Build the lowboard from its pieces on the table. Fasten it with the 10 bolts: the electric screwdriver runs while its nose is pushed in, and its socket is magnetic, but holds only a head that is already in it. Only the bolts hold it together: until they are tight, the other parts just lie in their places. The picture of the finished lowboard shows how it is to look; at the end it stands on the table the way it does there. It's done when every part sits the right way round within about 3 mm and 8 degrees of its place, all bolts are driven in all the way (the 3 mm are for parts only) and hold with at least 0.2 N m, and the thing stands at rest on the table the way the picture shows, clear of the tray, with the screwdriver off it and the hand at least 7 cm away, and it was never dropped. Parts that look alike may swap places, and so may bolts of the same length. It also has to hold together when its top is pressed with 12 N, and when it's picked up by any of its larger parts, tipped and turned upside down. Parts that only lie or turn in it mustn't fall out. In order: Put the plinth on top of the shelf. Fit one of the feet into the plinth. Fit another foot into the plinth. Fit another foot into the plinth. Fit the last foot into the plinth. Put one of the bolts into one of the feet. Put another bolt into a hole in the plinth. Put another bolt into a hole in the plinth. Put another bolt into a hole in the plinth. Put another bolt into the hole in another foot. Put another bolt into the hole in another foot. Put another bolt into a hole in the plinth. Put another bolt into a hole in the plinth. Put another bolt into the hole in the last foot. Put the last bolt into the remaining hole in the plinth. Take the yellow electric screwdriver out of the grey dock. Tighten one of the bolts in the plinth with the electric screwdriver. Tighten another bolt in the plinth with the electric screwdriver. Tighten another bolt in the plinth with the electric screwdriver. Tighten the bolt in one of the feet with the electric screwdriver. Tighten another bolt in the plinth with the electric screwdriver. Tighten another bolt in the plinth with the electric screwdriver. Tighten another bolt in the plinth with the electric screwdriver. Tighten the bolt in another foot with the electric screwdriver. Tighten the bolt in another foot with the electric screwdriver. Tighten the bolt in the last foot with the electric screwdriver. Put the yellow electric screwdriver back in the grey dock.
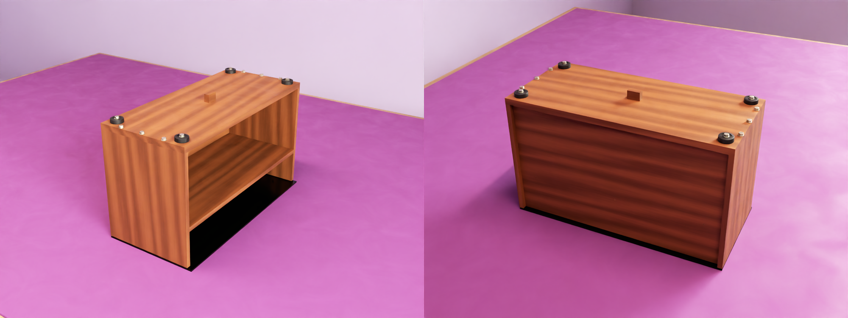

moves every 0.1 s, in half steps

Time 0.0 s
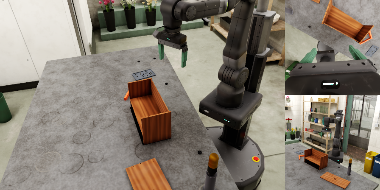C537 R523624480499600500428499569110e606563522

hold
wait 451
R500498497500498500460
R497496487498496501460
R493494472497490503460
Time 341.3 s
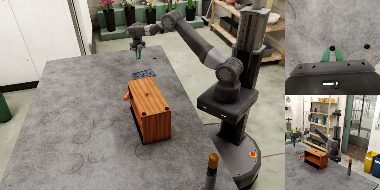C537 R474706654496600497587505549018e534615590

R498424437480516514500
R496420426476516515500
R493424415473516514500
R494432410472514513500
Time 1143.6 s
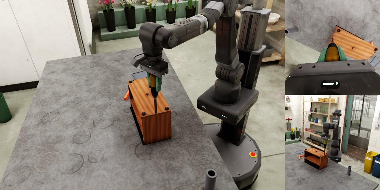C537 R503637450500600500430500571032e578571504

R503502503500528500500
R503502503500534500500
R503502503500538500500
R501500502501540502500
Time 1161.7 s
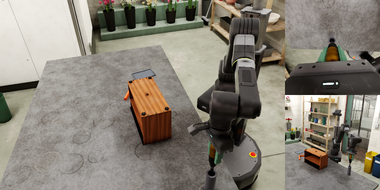C537 R550669384499600499472501596032e589588466

R498550504
R498540504
R501526504
R501516504
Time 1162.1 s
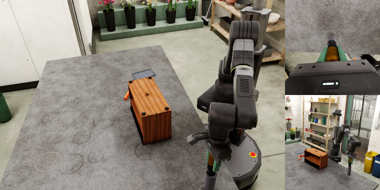C537 R550678384499600499472501596032e588590464

R501510504
R500508503
hold
hold
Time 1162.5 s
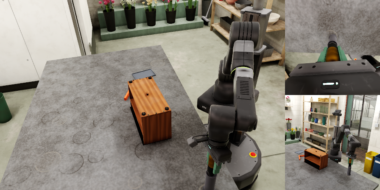C537 R550681384499600498472502596032e588590463

R501498507
hold
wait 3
R501500507503500500523
hold
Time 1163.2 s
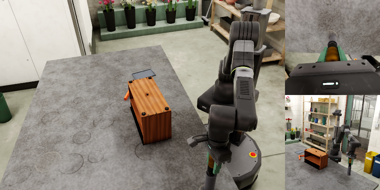C537 R550681384499600498472502596032e588590464

hold
hold
hold
hold
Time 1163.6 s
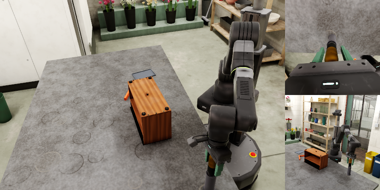C537 R550681384499600499472501596055e588591463

R500496503
R498488501
R498476501
R500452503
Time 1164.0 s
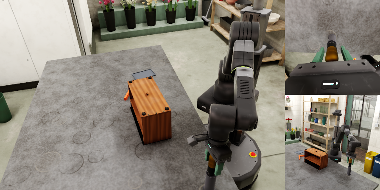C537 R550679384499600499472501596055e588590464

R501430504
R501414504
R500410503
R501412502
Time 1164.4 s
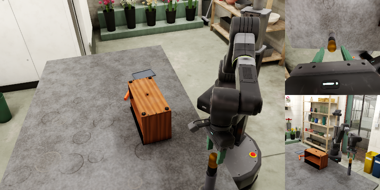C537 R550662384499600499472501596055e589587468

R501420502
R503438503
R500458503
R500478503
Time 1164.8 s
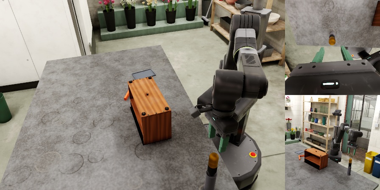C537 R551650384499600499472501596055e590586469

hold
hold
hold
hold
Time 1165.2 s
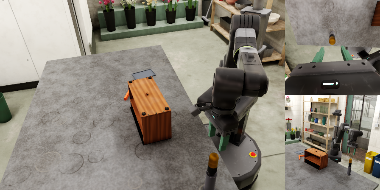C537 R551648384499600499472501596055e590586469

hold
hold
hold
hold
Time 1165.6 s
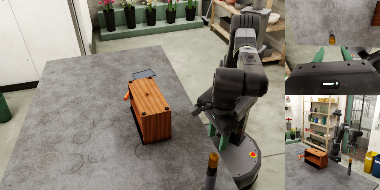C537 R551648384499600499472501596055e590586469

done
